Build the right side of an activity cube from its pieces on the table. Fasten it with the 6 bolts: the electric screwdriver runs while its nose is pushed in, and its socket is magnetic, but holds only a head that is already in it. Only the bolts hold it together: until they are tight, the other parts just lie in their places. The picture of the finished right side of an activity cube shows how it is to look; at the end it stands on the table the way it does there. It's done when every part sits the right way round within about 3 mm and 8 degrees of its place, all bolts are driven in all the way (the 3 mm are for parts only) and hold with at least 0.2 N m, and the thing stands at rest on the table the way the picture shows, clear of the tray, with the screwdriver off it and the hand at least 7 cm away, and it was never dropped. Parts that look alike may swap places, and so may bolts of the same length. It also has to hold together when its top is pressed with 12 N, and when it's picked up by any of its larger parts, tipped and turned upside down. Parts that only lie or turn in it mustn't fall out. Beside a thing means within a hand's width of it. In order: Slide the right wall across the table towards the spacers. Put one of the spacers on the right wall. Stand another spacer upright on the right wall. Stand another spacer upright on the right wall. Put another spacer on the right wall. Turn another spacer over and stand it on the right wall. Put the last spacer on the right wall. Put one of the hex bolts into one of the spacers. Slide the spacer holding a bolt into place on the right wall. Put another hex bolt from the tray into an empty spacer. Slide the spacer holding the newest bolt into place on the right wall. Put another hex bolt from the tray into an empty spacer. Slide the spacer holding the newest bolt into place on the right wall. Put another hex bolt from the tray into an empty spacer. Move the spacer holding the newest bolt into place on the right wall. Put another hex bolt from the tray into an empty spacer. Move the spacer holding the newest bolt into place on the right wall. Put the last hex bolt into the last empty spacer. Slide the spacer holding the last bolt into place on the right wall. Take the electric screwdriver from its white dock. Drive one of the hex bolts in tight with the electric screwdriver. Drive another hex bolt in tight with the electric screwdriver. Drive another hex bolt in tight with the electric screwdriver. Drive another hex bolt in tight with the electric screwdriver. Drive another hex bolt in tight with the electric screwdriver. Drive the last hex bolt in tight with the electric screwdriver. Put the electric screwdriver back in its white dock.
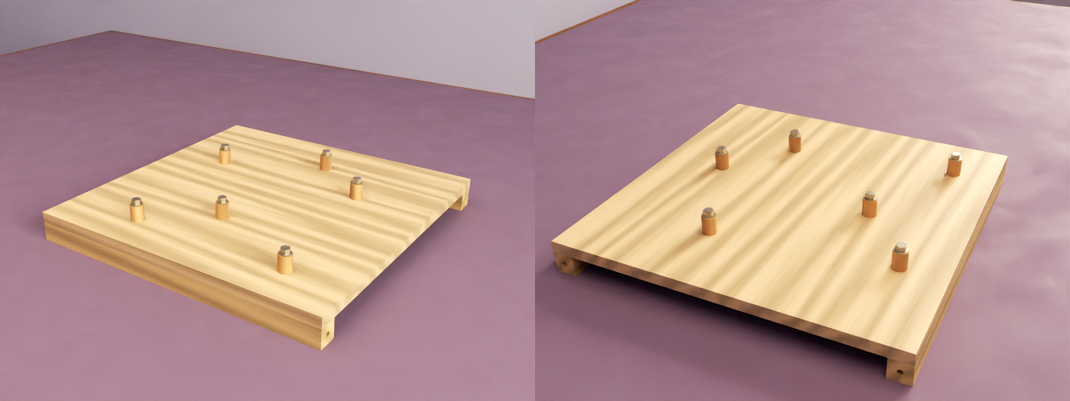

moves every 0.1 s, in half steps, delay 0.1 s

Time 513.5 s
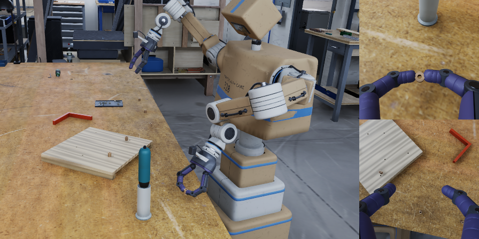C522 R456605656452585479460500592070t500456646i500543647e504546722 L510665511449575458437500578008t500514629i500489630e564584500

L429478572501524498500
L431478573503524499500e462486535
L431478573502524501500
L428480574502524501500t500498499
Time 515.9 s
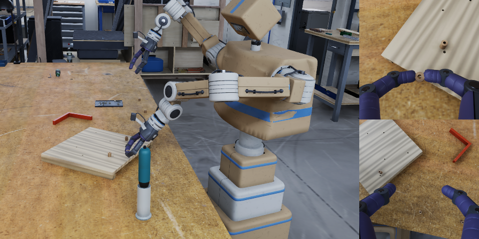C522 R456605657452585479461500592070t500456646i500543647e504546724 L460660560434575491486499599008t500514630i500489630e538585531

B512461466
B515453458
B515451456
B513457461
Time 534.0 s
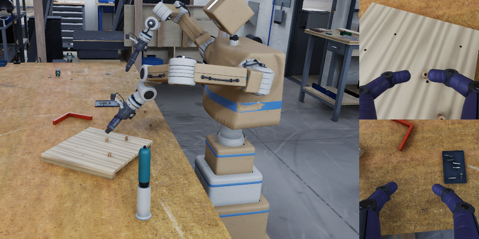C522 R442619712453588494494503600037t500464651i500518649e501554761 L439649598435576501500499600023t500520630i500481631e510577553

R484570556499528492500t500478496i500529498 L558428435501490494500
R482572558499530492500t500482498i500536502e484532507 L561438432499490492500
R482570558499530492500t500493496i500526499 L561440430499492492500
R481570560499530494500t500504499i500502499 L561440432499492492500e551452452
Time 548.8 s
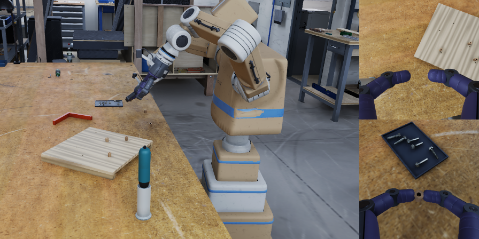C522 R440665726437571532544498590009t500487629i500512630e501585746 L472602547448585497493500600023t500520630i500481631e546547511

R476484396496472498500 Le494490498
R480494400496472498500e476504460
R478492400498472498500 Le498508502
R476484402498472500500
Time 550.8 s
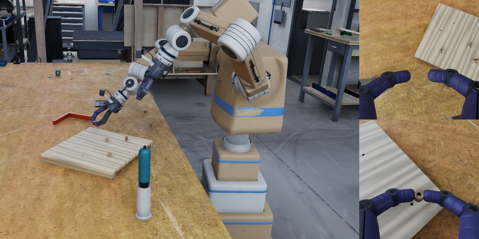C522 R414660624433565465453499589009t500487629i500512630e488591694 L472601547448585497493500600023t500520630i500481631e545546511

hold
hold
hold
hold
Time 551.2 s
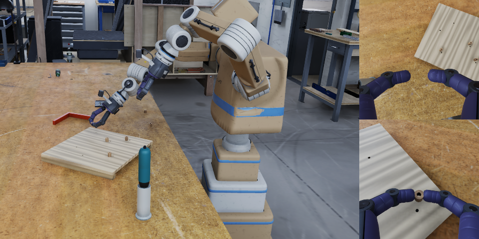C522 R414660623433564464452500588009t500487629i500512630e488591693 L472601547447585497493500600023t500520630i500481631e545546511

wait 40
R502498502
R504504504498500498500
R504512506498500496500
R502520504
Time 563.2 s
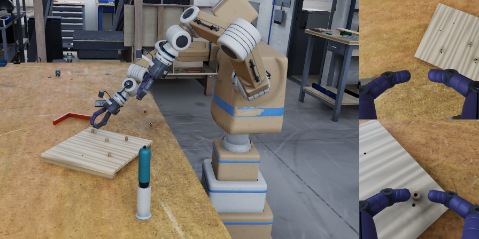C522 R415661628435567464455504589023t500480630i500519630e488590698 L472601547447585497493500600023t500520630i500481631e545546511

R526498584496516476500
R530498596496518474500
R532500602496520472500
R530500602496520472500
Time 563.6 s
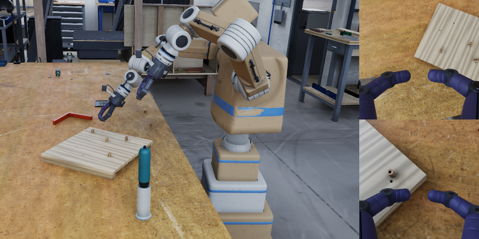C522 R421661646444576469467514593023t500480630i500519630e488587713 L472601547447585497493500600023t500520630i500481631e545546511

R530500604496522472500
R532498604498522472500
R532500602500522472500
R532500602500522472500
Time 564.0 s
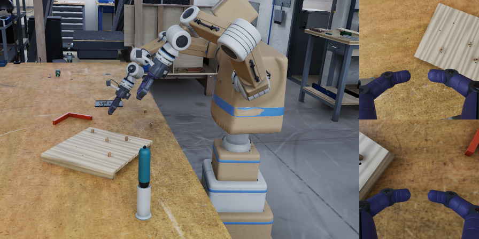C522 R428662668455586475486521597023t500480630i500519630e491584727 L472601547447585497493500600023t500520630i500481631e545546511

R532502600500522474500
R530504600500524474500
R532506602502524474500
R532508602504524476500
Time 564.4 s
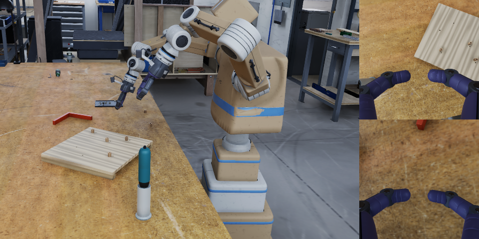C522 R434663689467593481506522597023t500480630i500519630e496582737 L472601547447585497493500600023t500520630i500481631e545546511

R532508602504524476500
R532508600504526476500
R532508598506526478500
R532510600508526478500
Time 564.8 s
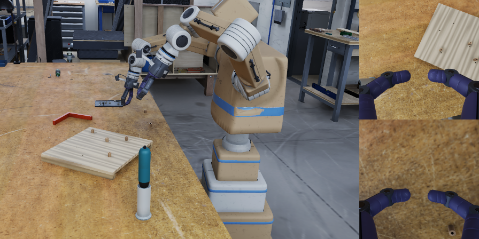C522 R441666710480597489527516595023t500480630i500519630e500582744 L472601547447585497493500600023t500520630i500481631e545546511

R532508598508526478500
R532508598508524480500
R532508600510524482500
R532508598510522482500
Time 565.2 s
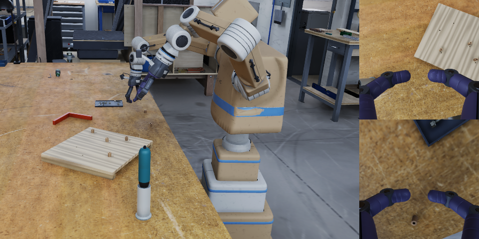C522 R448668731493600496545506589023t500480630i500519630e502582747 L472601547447585497493500600023t500520630i500481631e545546511

R530506590506516488500
R526506582504510492500
R520504562
R512500538
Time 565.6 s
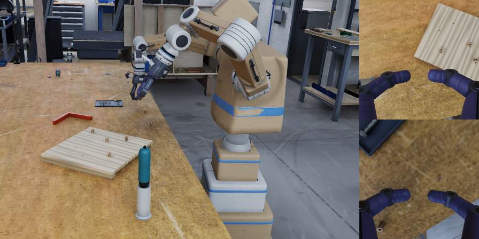C522 R453670748500600499553501585023t500480630i500519630e504583750 L472601547447585497493500600023t500520630i500481631e545546511

R508498518
hold
hold
hold
hold
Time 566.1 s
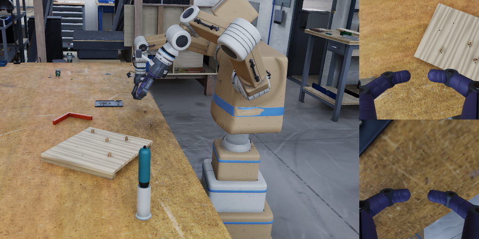C522 R454670751500600500552500585023t500480630i500519630e505583751 L472601547448585497493500600023t500520630i500481631e545546511

hold
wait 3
B499505500
B497514500
B496525500
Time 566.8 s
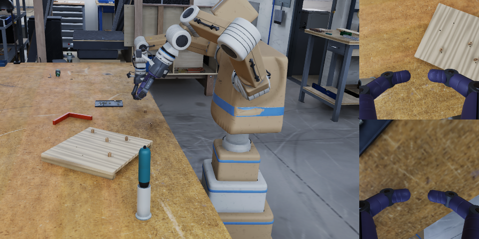C522 R454671749500600499552501585023t500480630i500519630e506583748 L472601546448585496493500600023t500520630i500481631e546546508

B494536500
B492545500
B491554500
B490561501
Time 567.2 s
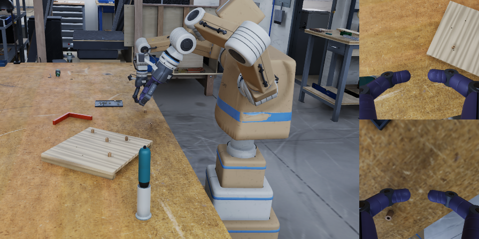C522 R458670730500600500552500585023t500480630i500519630e510583730 L477601527447585497493500600023t500520630i500481631e550546490

B488566501
B488568500
B488569500
B488567501
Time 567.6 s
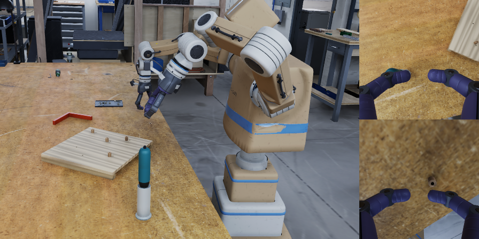C522 R465670702500600500552500585023t500480630i500519630e516583702 L484601499447585497493500600023t500520630i500481631e557546463

B489562501
B490558500
B491551500
B493542500
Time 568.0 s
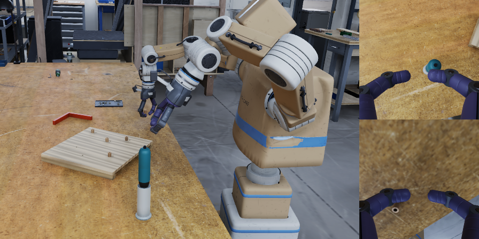C522 R471670678500600500552500585023t500480630i500519630e522583678 L490601475448585497493499600023t500520630i500481631e563546439

B495532500
R502500504500500500500 B496522500
R502500502 B498510500
hold
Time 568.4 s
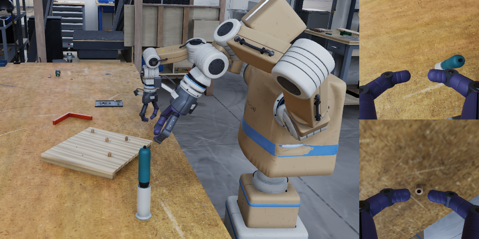C522 R473670668500600500552500585023t500480630i500519630e524583669 L492602465447585497493499600023t500520630i500481631e565546430

hold
hold
hold
hold
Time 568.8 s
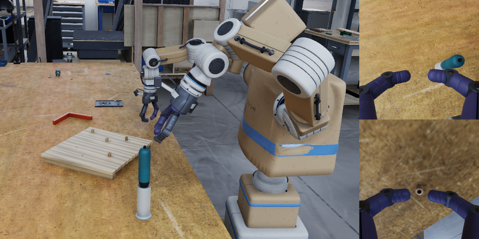C522 R473670669500600500552500585023t500480630i500519630e524583669 L492601466448585496493500600023t500520630i500481631e565546429

hold
hold
hold
hold
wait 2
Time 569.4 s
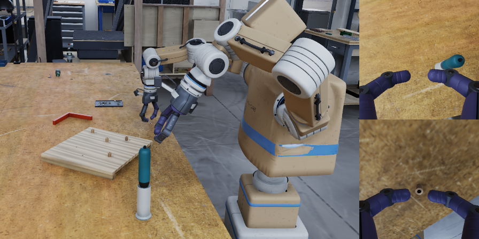C522 R473670669500600500552500585023t500480630i500519630e524583669 L492601466448585497493500600023t500520630i500481631e565546430

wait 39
R506498498
R512504494
R514512492
R510522496
R504526498
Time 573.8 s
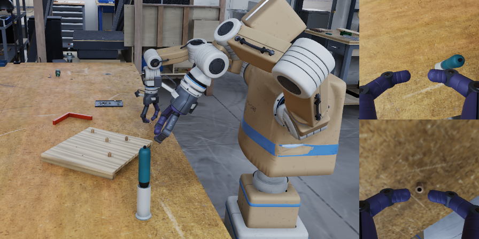C522 R475672668500600500552500585023t500480630i500519630e525585670 L492601466448585497493500600023t500520630i500481631e565546430

R502522500
R502512500
R504504500
hold
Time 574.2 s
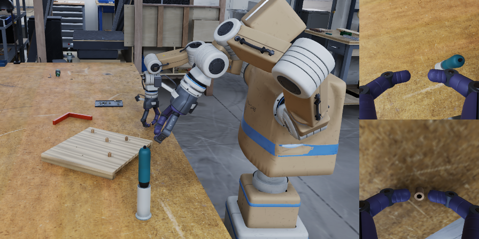C522 R475677668500600500552500585023t500480630i500519630e525587670 L492601466448585497493500600023t500520630i500481631e565546430

hold
R502496498t500501500
Rt500503499i500497499
Rt500504499i500495499
Ri500496498
Rt500502500i500497499
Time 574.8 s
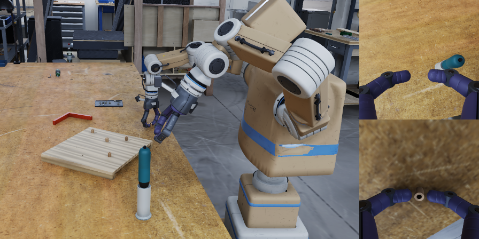C522 R475677668500600500552500585017t500483629i500516629e525587670 L492601466448585497493500600023t500520630i500481631e565546430

Rt500502500i500498500
Ri500498500
Rt500502500i500498500
Rt500502500i500498500
Ri500497500
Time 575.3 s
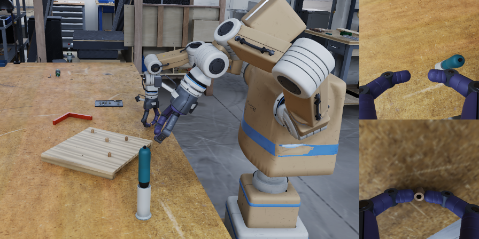C522 R475677668500600500552500585011t500486629i500514629e525587670 L492601466448585497493500600023t500520630i500481631e565546430

Rt500502499
Rt500503499i500497499
Ri500497499
hold
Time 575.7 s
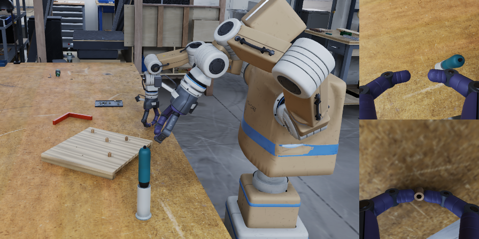C522 R475677668500600500552500585009t500487629i500513629e525587670 L492601466448585497493500600023t500520630i500481631e565546430

Ri500496499
hold
hold
Rt500503499i500496498
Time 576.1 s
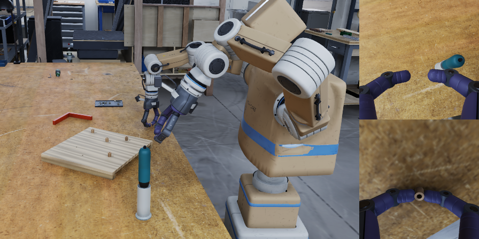C522 R475677668500600500552500585009t500487629i500512629e525587670 L492601466448585497493500600023t500520630i500481631e565546430

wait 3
R502496500
R502494500500500502500
R504492500504500506500
R504492500510500514500
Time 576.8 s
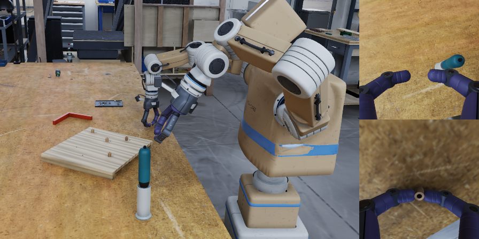C522 R475676668499600500552500585009t500487629i500512629e526586671 L492601466448585497493500600023t500520630i500481631e565546430

R502494500516500526500
R502496498522500538500
R502496498528500548500
R502496498530500552500
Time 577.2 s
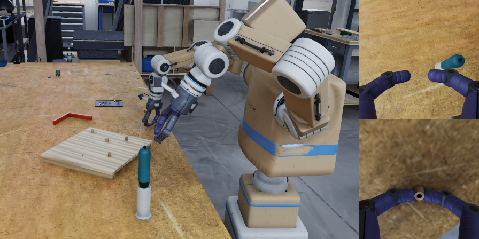C522 R474676669478597514552500585008t500487629i500512629e536587680 L492601466448585497493500600023t500520630i500481631e565546430

R502496498532500552500
R502498498532500552500
R500498498530500552500
R500496498528498550500
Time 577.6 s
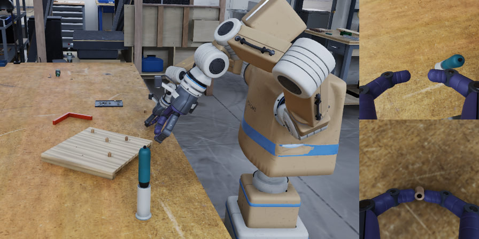C522 R473675669445577534552500585008t500488629i500512629e541592684 L492601466448585497493500600023t500520630i500481631e565546430

R502498498526498542500e498520498
R504502500518500530500
R504500500512500518500
R502500502i500495498
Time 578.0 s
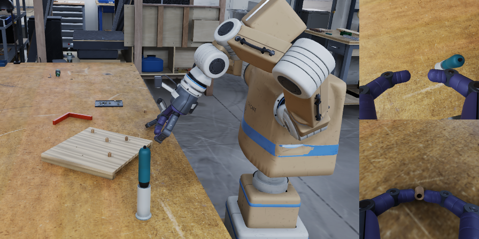C522 R472675669429555543552501585008t500488629i500512629e540594683 L492601466448585497493500600023t500520630i500481631e565546430

R500500500t500501500i500497499
R500500500t500501500i500499500
R502498500500500500500t500498500i500502500
R502498500t500496500i500504500
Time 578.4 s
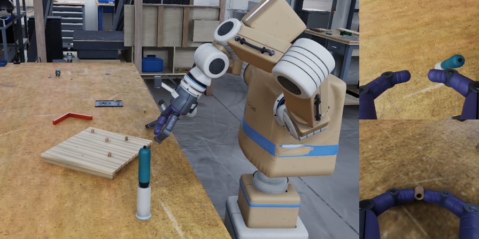C522 R472676669427553544552500585009t500487630i500513630e538593682 L492601466448585497493500600023t500520630i500481631e565546430

R502498500t500494500i500506500
Rt500494500
Rt500497500
hold
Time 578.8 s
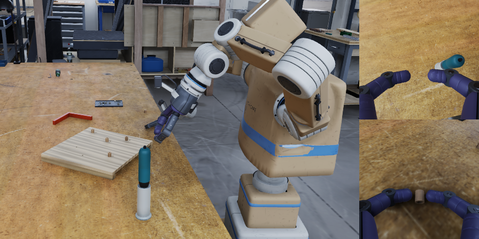C522 R472676669427553544552500585021t500481630i500518630e538594682 L492601466448585497493500600023t500520630i500481631e565546430

R502496500
R502494500498500498500
R502492496496500494500
R500494498490500484500
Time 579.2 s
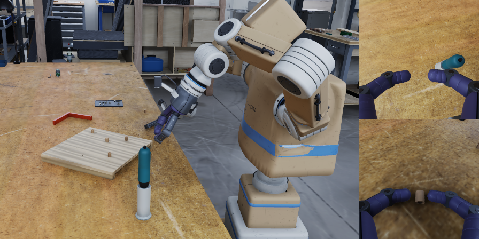C522 R472675669428555543552500585022t500480630i500519630e540595683 L492601466448585497493500600023t500520630i500481631e565546430

R500496502484500472500
R500496506478500460500
R502496506472502452500
R502496504468502448500
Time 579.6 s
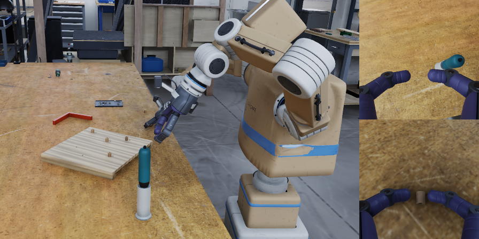C522 R472676669445577533552500586022t500480630i500519630e542594685 L492601466447585497493500600023t500520630i500481631e565546430

R500496502468502446500
R498496500468500446500
R498494498468500448500
R500496498472500454500
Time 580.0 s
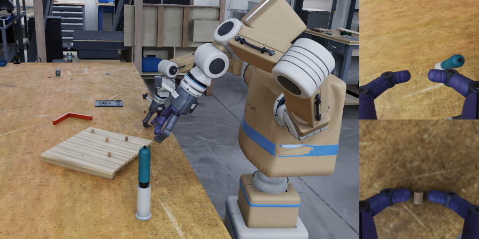C522 R473677669479597514552500585022t500480630i500519630e535590680 L492601466447585496493500600023t500520630i500481631e565546430

R502494496476500462500e436486440
R502496498484500472500 Le496498500
R502494498492500484500e464492462
R504498500 Le498508504
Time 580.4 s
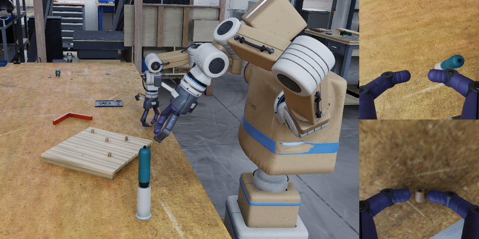C522 R474677668500600501552499586022t500480630i500519630e525589670 L492602466448585496493500600023t500520630i500481631e565547430

Re492494490
hold
R504504502500500500500
hold
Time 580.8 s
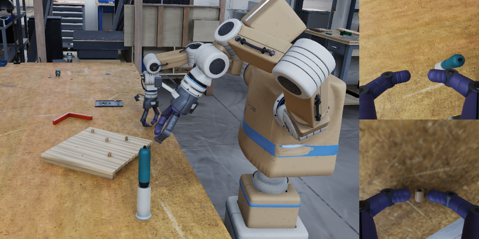C522 R474676669500600501552499585022t500480630i500519630e524588670 L492601466447585496493500600023t500520630i500481631e565546430

hold
R504496498
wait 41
R504500498
R506502498
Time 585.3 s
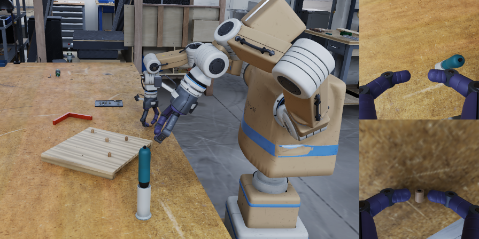C522 R474676668500600501552500585022t500480630i500519630e525588670 L492601466448585497493500600023t500520630i500481631e565546430

R506504500
R506504500
hold
hold
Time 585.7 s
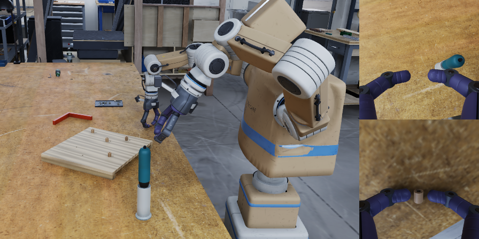C522 R475678669500600501552500585022t500480630i500519630e525589670 L492601466448585497493500600023t500520630i500481631e565546430

hold
Rt500499501
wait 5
R502500498
Rt500501500
Rt500502499i500497499
Rt500503499i500495498
R504500500
R504500500t500502500
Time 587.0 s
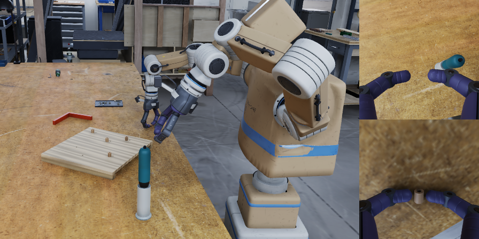C522 R475678668500600501552500585015t500483628i500515628e525589670 L492601466448585497493500600023t500520630i500481631e565546430

Rt500502500i500498500
R502500500i500498500
Rt500502500i500498500
Ri500498500
R502500500t500502501i500498500
